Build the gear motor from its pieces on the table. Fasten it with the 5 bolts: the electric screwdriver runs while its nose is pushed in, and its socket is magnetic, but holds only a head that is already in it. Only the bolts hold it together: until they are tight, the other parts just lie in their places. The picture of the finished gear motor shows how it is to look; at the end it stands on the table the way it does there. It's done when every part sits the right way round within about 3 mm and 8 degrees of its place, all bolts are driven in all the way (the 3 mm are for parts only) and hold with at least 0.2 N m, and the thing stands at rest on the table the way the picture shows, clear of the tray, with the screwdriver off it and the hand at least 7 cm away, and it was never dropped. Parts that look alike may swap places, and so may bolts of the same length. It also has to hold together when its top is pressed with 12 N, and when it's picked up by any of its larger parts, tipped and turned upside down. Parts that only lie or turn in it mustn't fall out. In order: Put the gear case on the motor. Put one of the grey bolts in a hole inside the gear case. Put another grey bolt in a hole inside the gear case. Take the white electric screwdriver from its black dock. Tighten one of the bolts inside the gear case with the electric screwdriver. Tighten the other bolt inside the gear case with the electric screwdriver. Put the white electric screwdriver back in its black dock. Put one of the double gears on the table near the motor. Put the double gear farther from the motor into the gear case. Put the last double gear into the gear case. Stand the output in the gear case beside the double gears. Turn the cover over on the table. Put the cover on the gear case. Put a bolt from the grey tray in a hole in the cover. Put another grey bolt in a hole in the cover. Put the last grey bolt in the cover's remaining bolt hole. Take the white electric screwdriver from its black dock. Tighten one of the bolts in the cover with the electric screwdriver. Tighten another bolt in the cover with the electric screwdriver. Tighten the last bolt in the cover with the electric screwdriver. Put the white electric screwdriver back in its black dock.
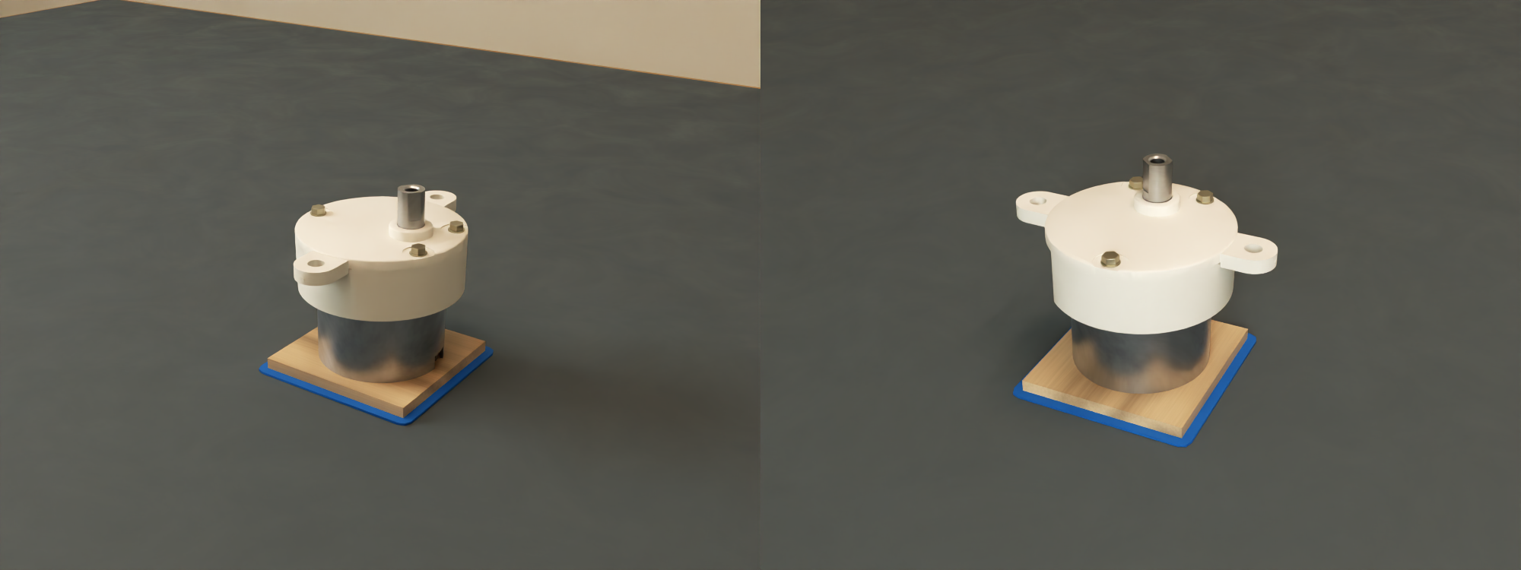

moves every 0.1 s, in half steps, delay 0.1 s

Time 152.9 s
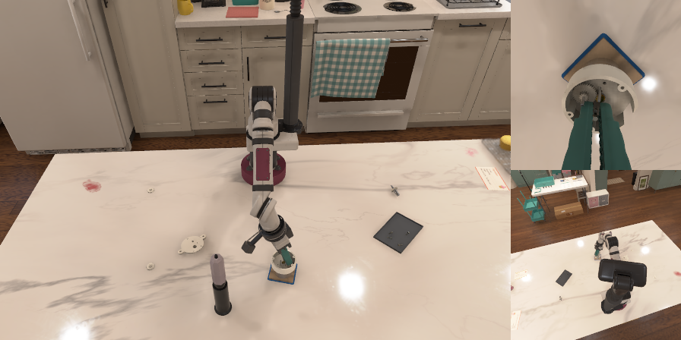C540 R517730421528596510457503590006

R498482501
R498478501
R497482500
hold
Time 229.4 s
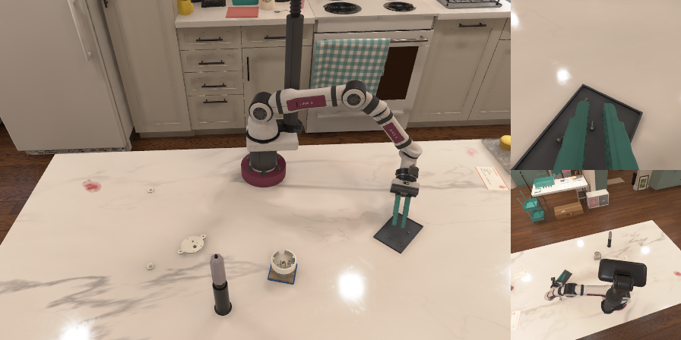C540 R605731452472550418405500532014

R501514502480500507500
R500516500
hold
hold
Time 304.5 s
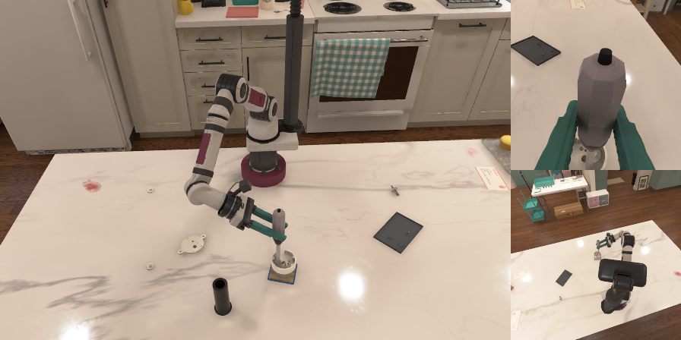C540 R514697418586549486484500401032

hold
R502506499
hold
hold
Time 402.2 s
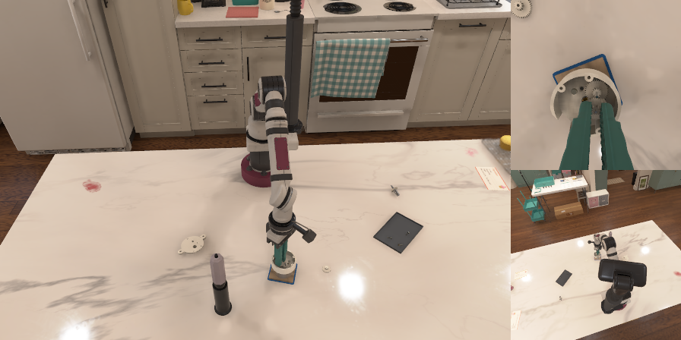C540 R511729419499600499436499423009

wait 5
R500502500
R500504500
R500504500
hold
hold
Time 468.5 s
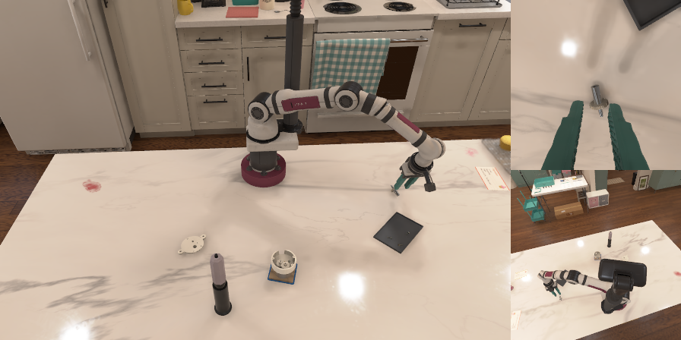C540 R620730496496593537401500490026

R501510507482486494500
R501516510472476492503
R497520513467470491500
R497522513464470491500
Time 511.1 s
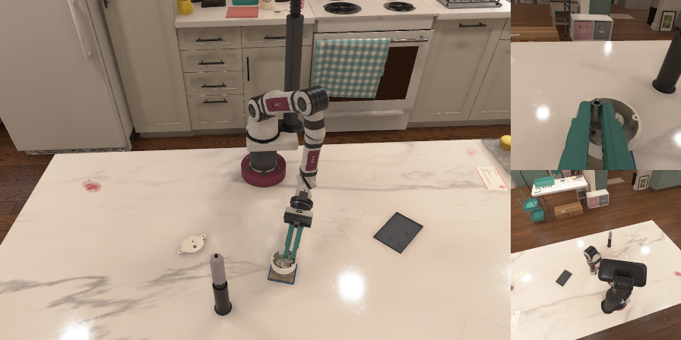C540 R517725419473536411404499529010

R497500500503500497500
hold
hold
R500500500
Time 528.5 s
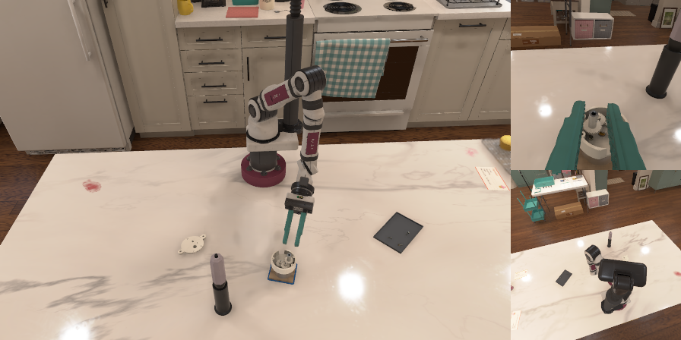C540 R519715423473537411404500529022

R500498500501508494500
R499498498501516489500
R493498498502528480500
R490498498503540472500
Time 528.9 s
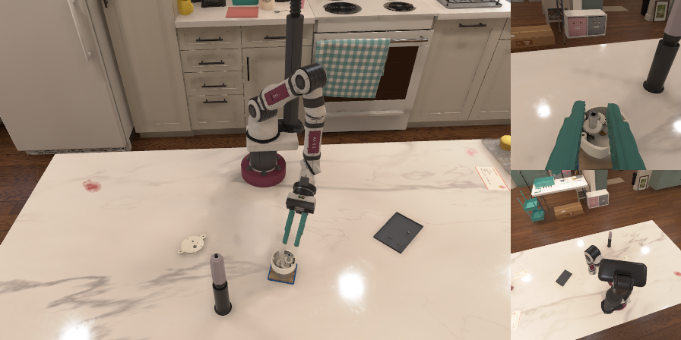C540 R518715423469540414407505536022

R493498498503546466500
R493498498505548465500
R493496498505550465500
R493496498505550465500
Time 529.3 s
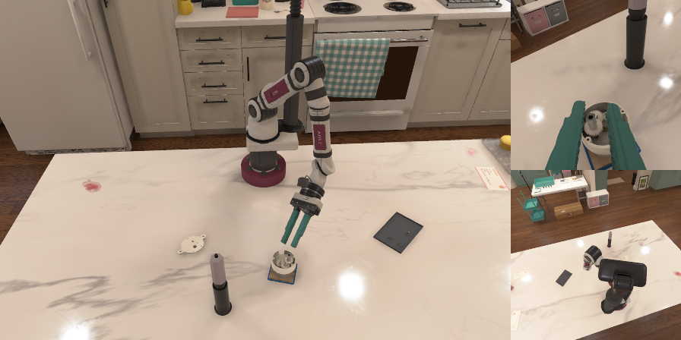C540 R517715423453551428426523564022

R495498497503550463500
R495500497503550463500
R496500498503550463500
R496500501503550463500
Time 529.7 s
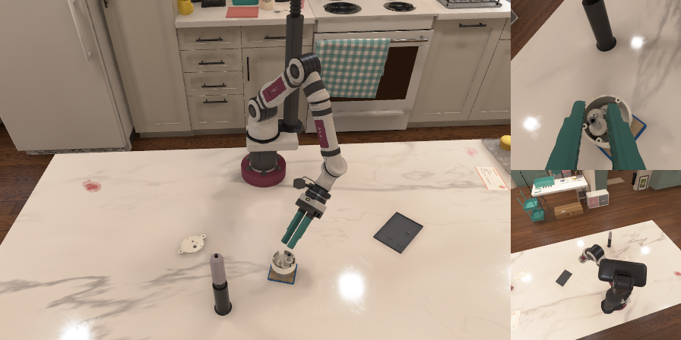C540 R516714422446566447461536585022

R497500500503550463500
R499502498505550465500
R500502500505550465500
R502502499503548463500
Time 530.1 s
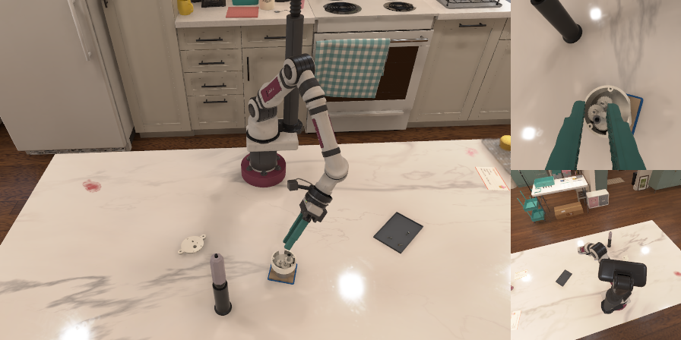C540 R516714422449580468503538592022

R503500497502548465500
R503500497502550465500
R503500497503550463500
R502498496503548463500
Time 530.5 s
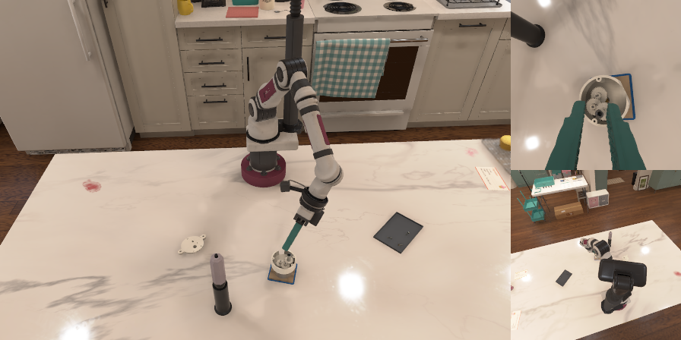C540 R516714421463592485543531585022

R503498495503548463500
R506500495502550465500
R506500495502548465500
R505498493503542469500
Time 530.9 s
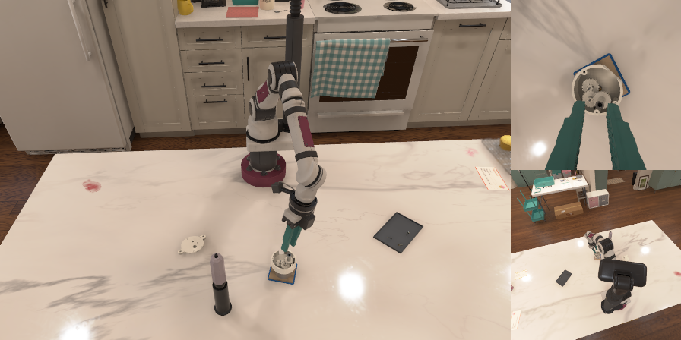C540 R517714420485599496575514564022

R503498495501532476500
R503500497500522484500
hold
hold
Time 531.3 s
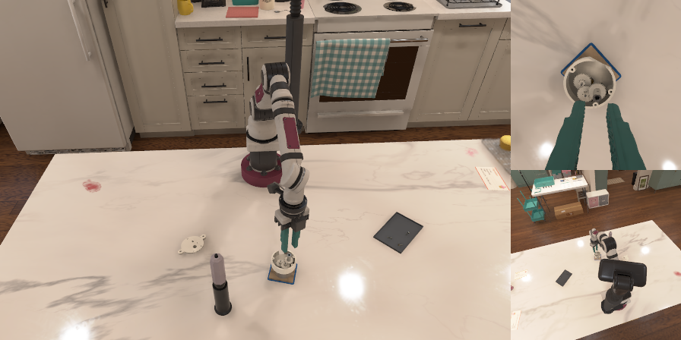C540 R518714419499600499588501547022

R500500500500500500500
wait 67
R501512502
R501538502500502500500
R501554502
R500550500500502500500
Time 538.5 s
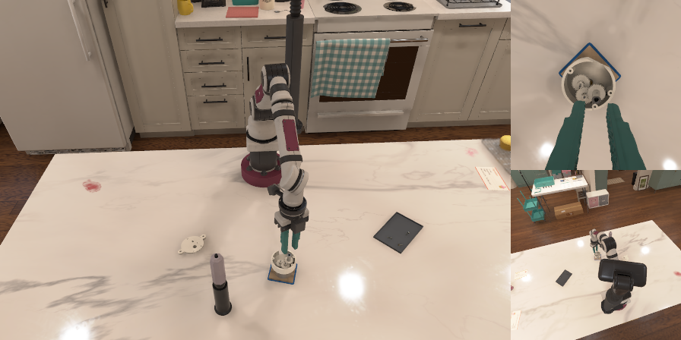C540 R518717419500600499589501546022

R500536500
hold
R500504500
hold
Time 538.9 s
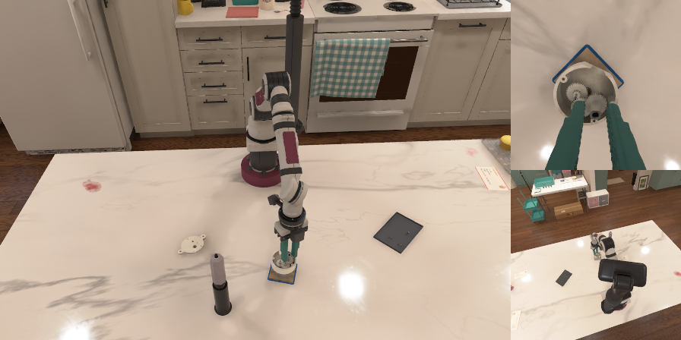C540 R518725419500600499589501545022

R500500500500500500478
hold
hold
hold
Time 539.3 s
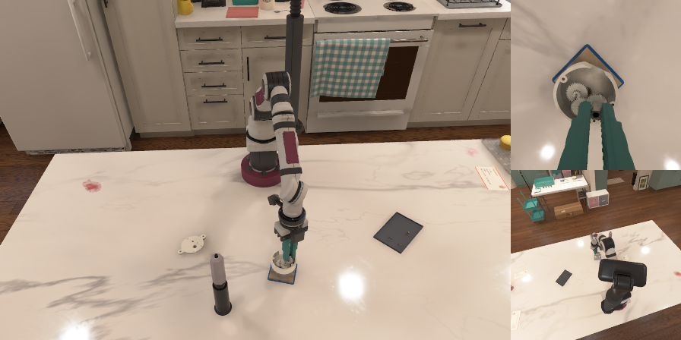C540 R518725419500600499589501545010

hold
hold
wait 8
R500500500498500501500
R500500500497500503500
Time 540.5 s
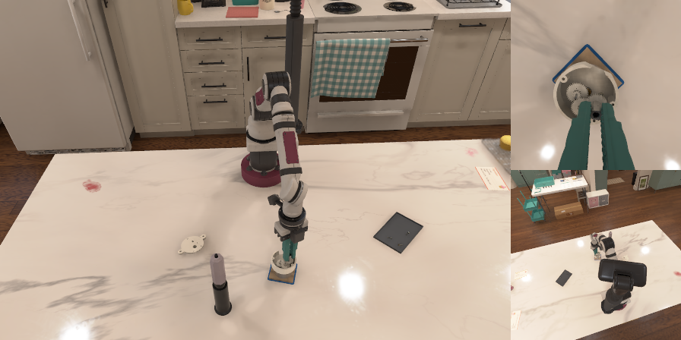C540 R518725419500600499589501545010

R501500502495500504500
R501498502495500504500
R501498502494500505500
R501498502495496504500
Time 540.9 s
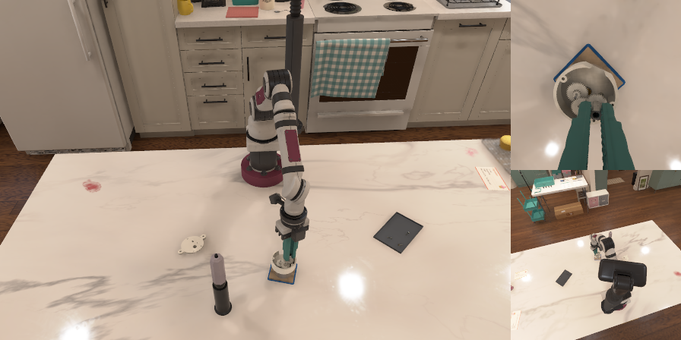C540 R518725420497600496589504545010

R501500502495494504500
R501500502497490503500
R500500500498486501500
R498500501501484502500
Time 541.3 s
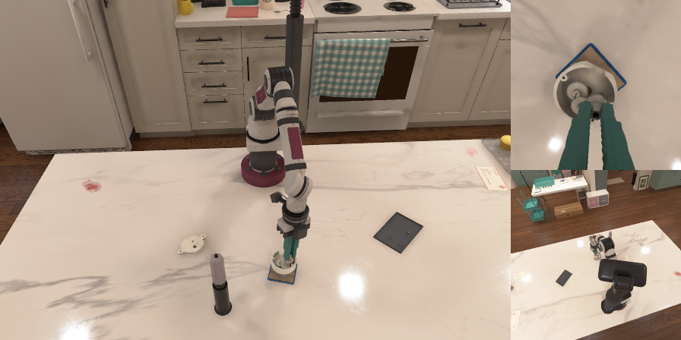C540 R518725420495600492587508549010

R498500501503484500500
R500500500503486500500
R499502498504490499500
R499500498505494496500
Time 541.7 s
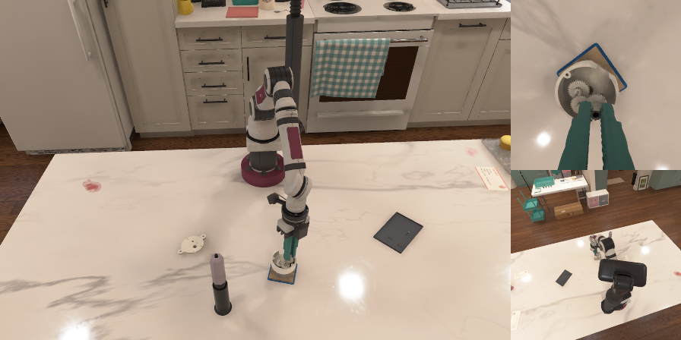C540 R518725420495600493581508558010

R499498498506498495500
R499498498506500495500
R499500498506500495500
R499500498505500496500
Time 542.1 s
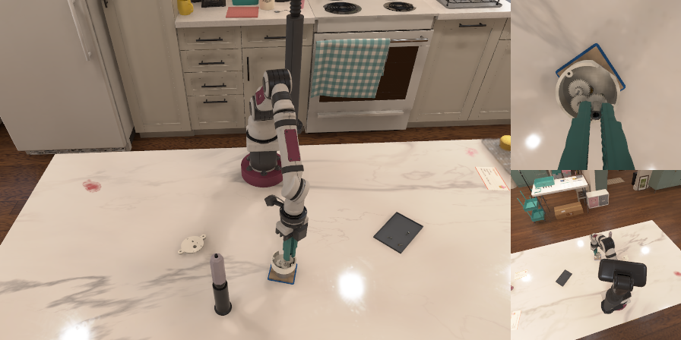C540 R518724420498600497580503560010

R499500498503500497500
hold
R500500500
hold
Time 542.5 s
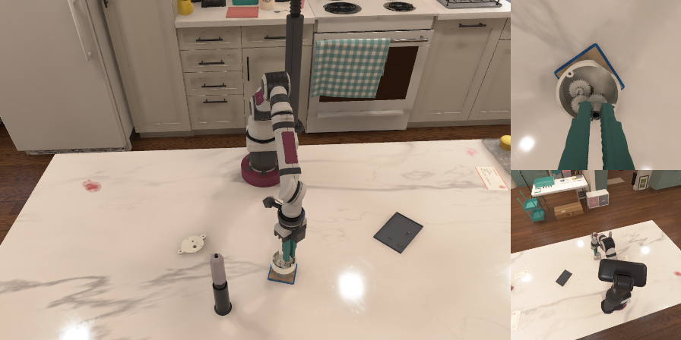C540 R518724419500600500580500560010

hold
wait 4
R500500500500500500514
R500500500500500500512
hold
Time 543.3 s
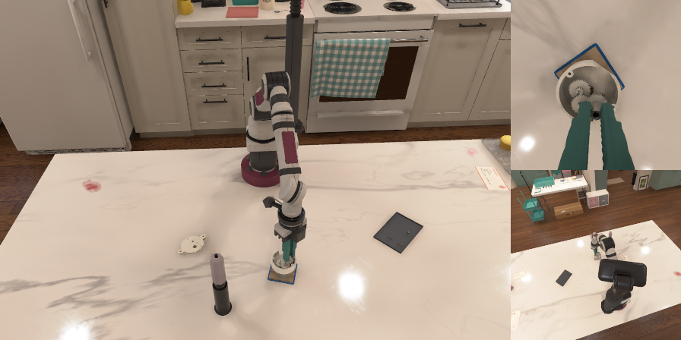C540 R518724419500600499580500560015

hold
R500492500
R498476501
R498458501
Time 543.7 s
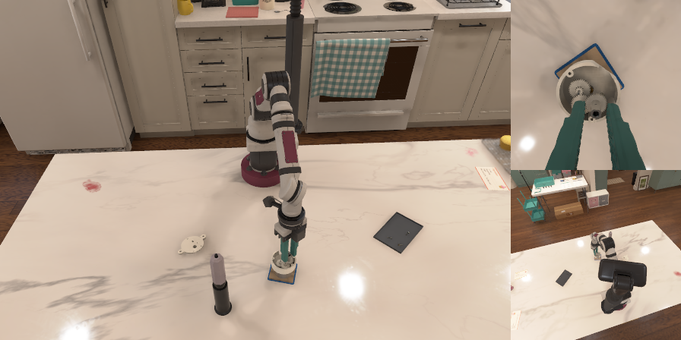C540 R518723419500600499580500560022

R497446500
R497448497
R499470498
hold
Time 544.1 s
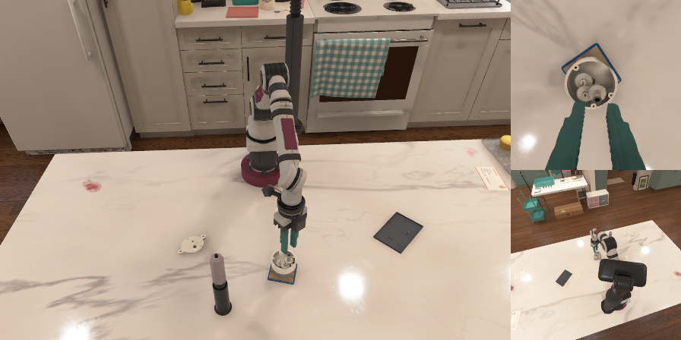C540 R517713419500600499580500561022

hold
hold
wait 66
R491500502500506500500
R480500507500512500503
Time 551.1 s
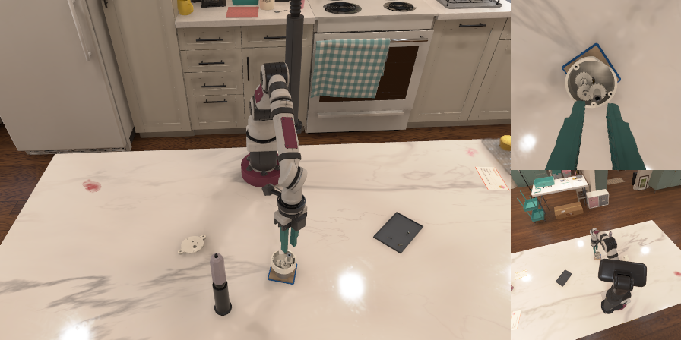C540 R517713419500600499580500560022

R456500516500524500500
R432500528500536500504
R413500533500546500500
R406502537503552500500
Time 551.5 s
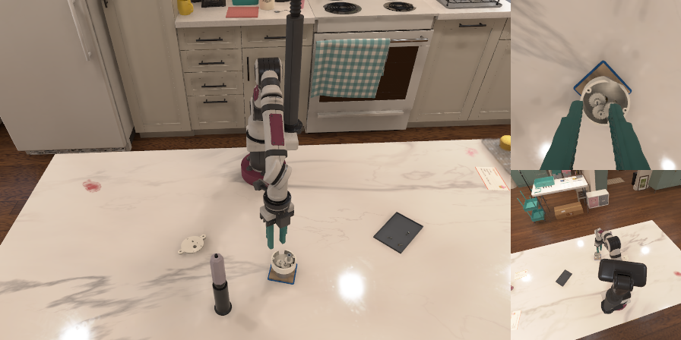C540 R507713423501600499590500543027

R404506538503554500500
R404508538501556502504
R406510540501556502500
R406512540501556502500
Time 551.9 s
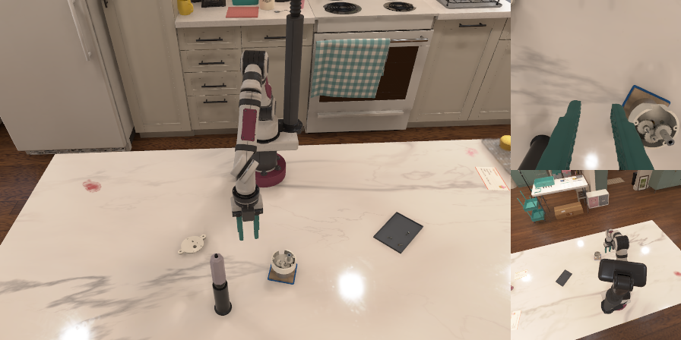C540 R487715431501600499600499506031

R407518541501556502500
R409522544501556502500
R412526547503556503500
R412532550503556503504
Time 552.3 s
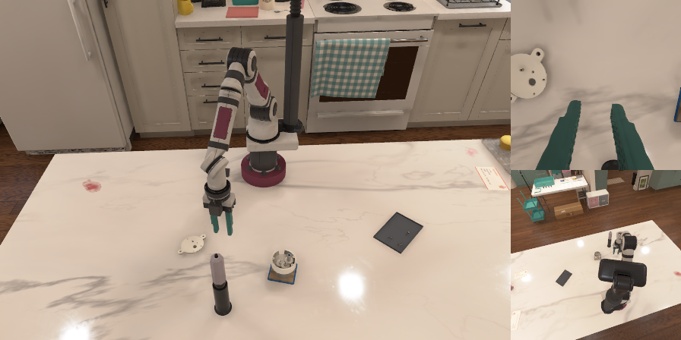C540 R469718439502600499595498468031

R413534552501556502500
R414534550500554503500
R430528540500544503500
R453522528501530502497
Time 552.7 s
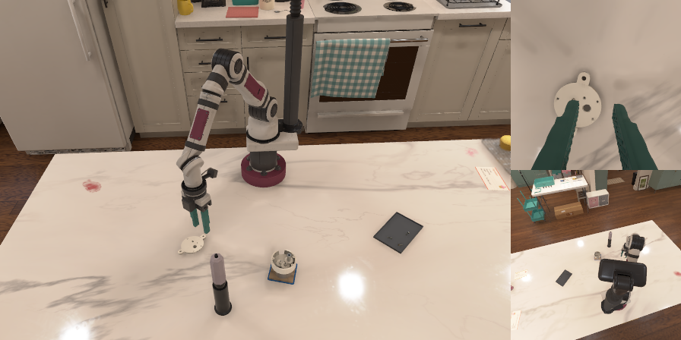C540 R451725449501600499576498435035

R473514515501518502500
hold
hold
hold
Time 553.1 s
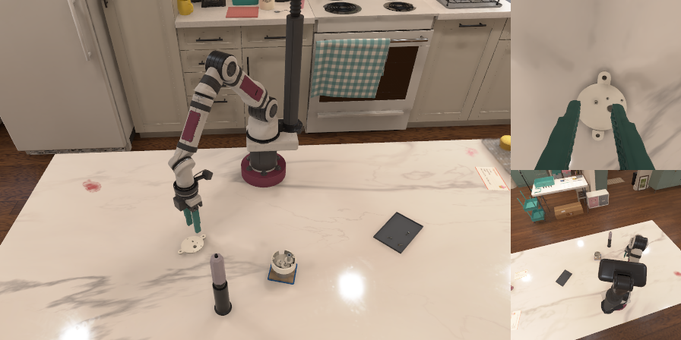C540 R447727451501600499568499427032

hold
hold
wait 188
R501504502500500500503
R512526505
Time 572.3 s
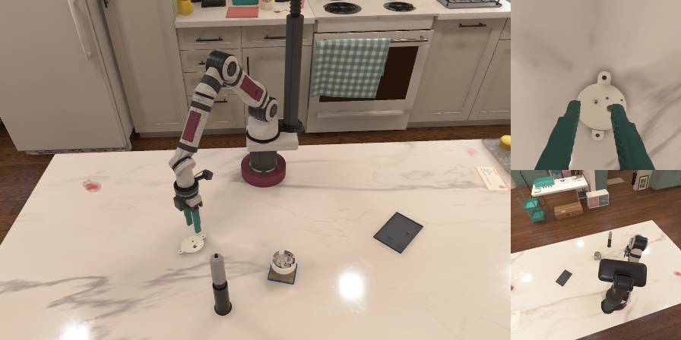C540 R447727451500600499568499427032

R525552508
R528560508500502500496
R524552506
R514538504
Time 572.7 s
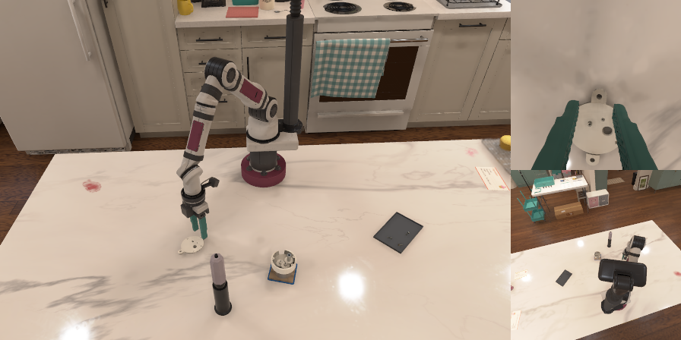C540 R451737453500600499568499426035

R505526503
R501514502
hold
hold
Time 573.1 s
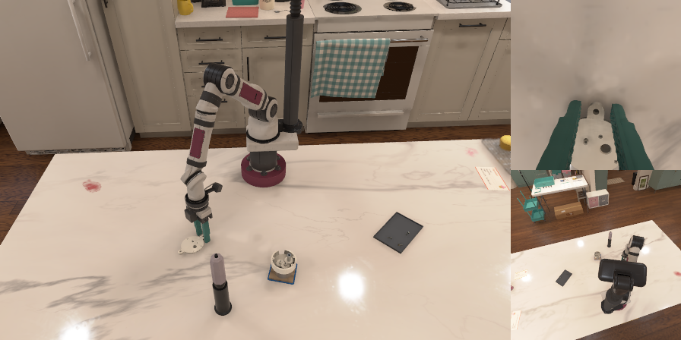C540 R452742453500600499568499426031

R500500500500500500469
hold
hold
hold
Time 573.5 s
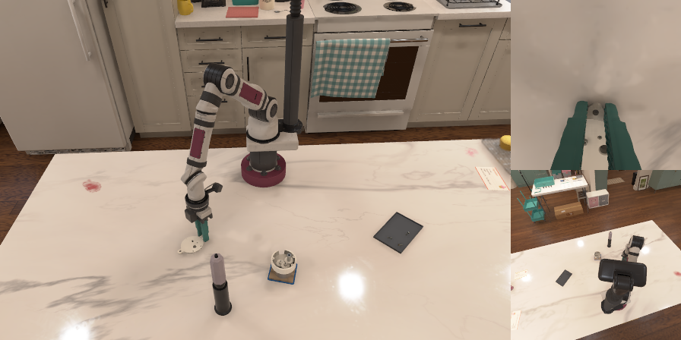C540 R452742453500600499568499426017

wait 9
R500494500
R500486500
R499478498500508500500
R498476494500522500500
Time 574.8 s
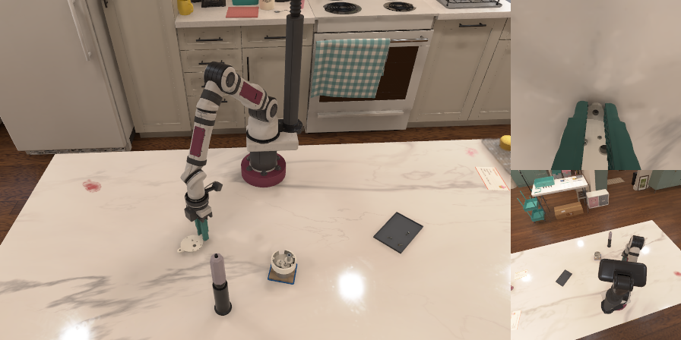C540 R452740453500600499567499426016

R495480491500536500500
R491484489500546500500
R488490486500552500500
R487496485500556500500
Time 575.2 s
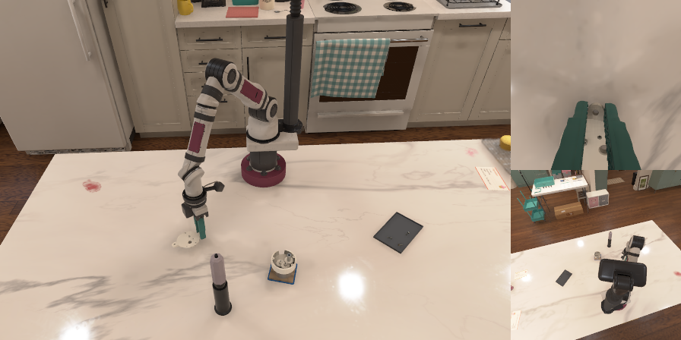C540 R451736452500600499545499411016

R486500486500556500500
R487502487500558500500
R487502487500558500500
R488504486498556501500
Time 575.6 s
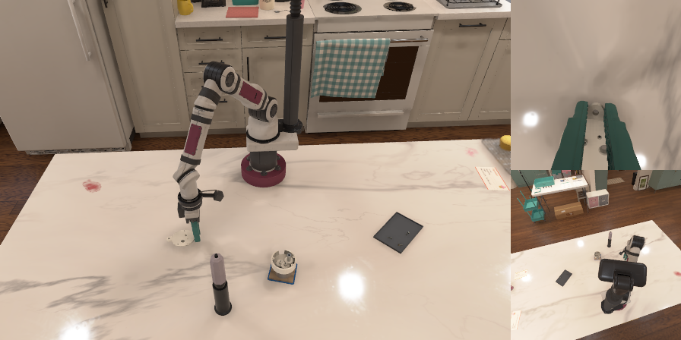C540 R448736449500600500506500400016

R488510486498548501500
R490516488500540500500
R492520491500528500500
R495524494498518501500
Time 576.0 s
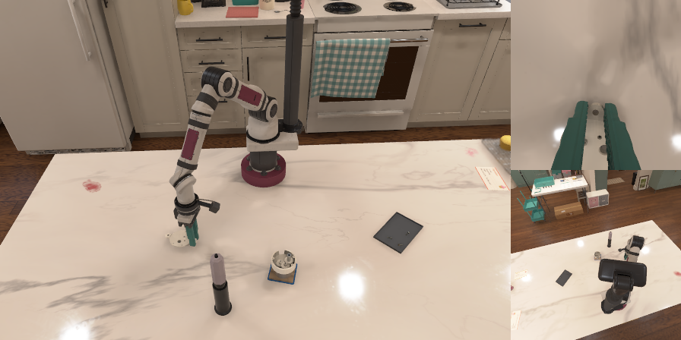C540 R446738446500600500474500404016

R497520497498510501500
R500510500
hold
R500500500
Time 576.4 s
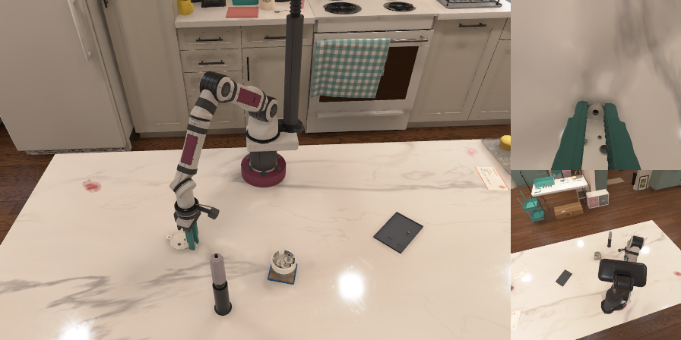C540 R446742446500600499468499405016

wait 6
R500500500500500500515
R500500500500500500511
hold
hold
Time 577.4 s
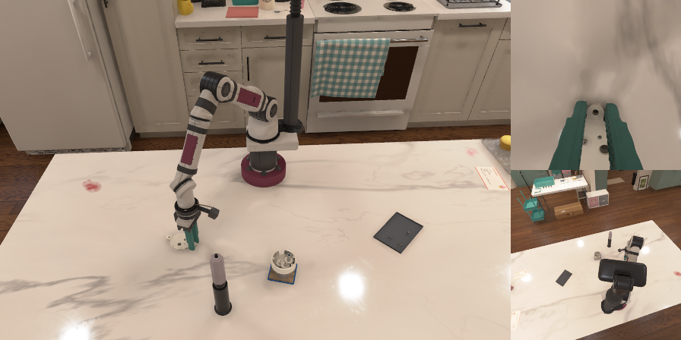C540 R446742446500600499468499405026

hold
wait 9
R500500500501500502500
R498498501503500510500
R495498504507500520500
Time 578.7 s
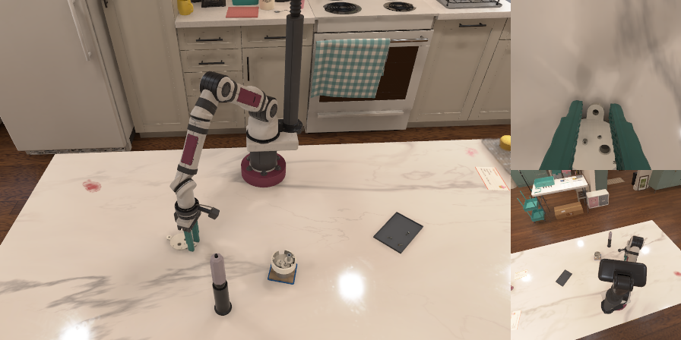C540 R445742446499600500468499405027

R494498505514500535500
R493498504518500547500
R493496501521500556500
R494496499520500559500
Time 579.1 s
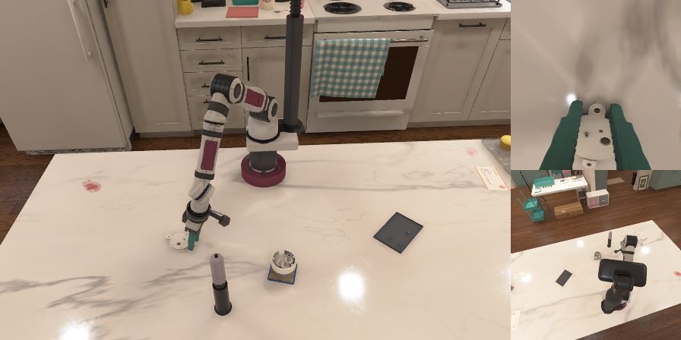C540 R444741447473596509468500405027

R499496498518500556500
R500496497515500550500
R502498499512500539500
R502500499509498529500
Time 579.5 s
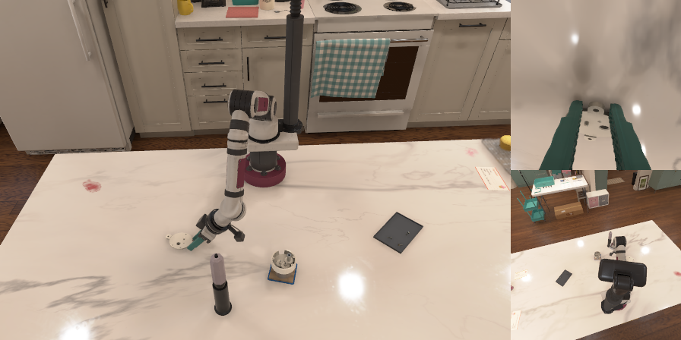C540 R444741446441578520468500405027

R501500502506498516500
R501502502504500507500
hold
R500500500500500500495
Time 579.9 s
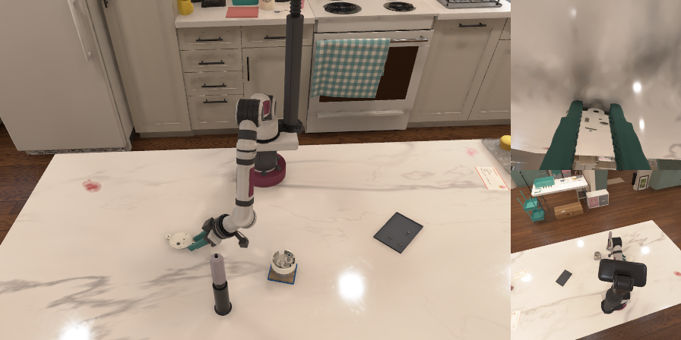C540 R444741446433571523468500405027

hold
R500500500500500500495
R500502500500500500495
R500502500500500500495
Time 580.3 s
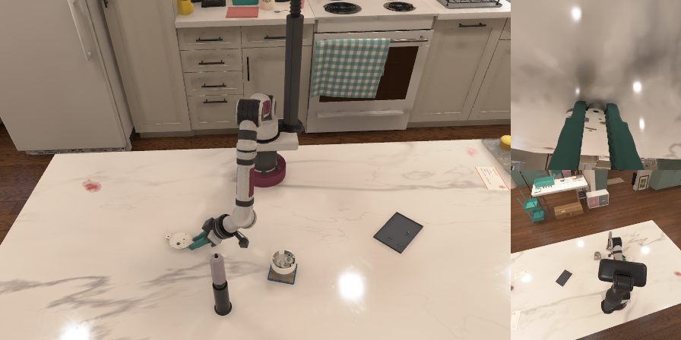C540 R444741446433571522468500405018

R500500500500500500495
hold
R500500500500500500495
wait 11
R498496501
R498488501
R498472501
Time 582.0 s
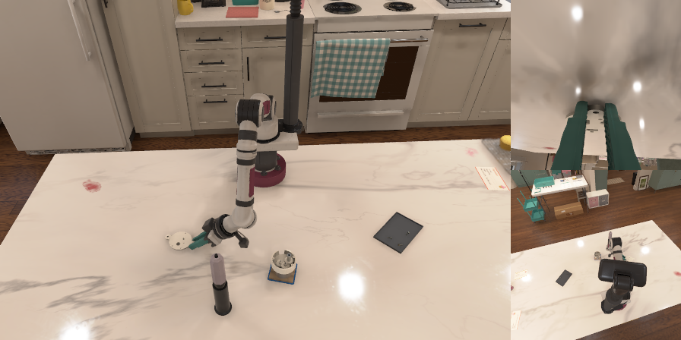C540 R444741447433571522468500405017

R500450503503498500500
R501440502510492499500
R504446502517486499500
R507460505523482499500
